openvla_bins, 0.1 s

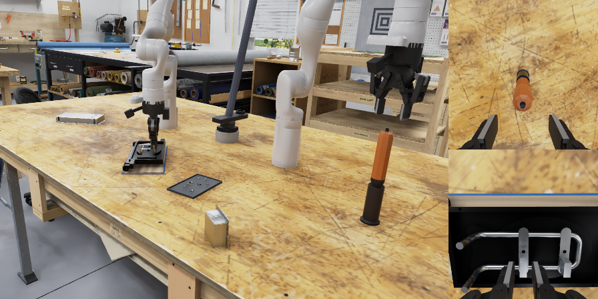R -246 -28 1276, -5 95 31, -11 -31 94, 21. L 390 -95 846, -5 95 31, -47 -29 83, 60. Camera 1203, 5 -95 -31

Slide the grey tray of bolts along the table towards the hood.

128 121 126 128 126 127 71 128 128 128 128 128 128 179
